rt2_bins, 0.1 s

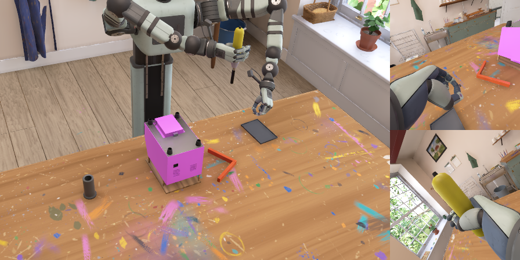R 555 153 481, 2 100 3, 100 -2 0, 0, tips 11 48 96, 17 37 103, 4 32 100, -10 37 100. L 528 249 147, 4 -56 -83, -100 -3 -3, 0, tips 15 -34 90, 16 -44 91, 5 -38 53, -8 -36 47. Base. Camera 1753 -579 1218, -71 32 -63, 37 93 7

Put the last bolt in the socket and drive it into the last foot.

0 128 128 128 128 128 128 254 128 128 128 128 128 128 128 128 128 128 128 128 129 126 130 121 128 129 255 128 128 128 128 128 128 128 128 128 128 128 128 128 128 128
